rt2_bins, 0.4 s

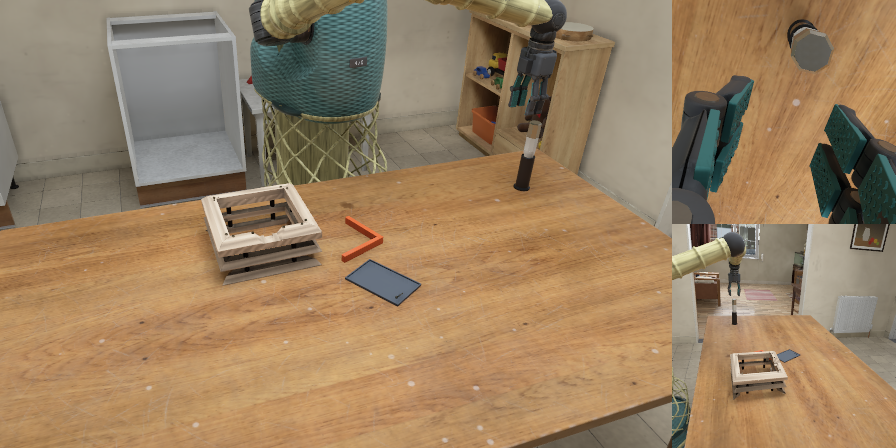R 635 282 266, -3 -4 -100, 100 -1 -3, 53. Base. Camera 1705 -862 816, -74 39 -54, 46 89 1

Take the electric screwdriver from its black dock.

0 132 159 120 133 125 133 128 128 128 128
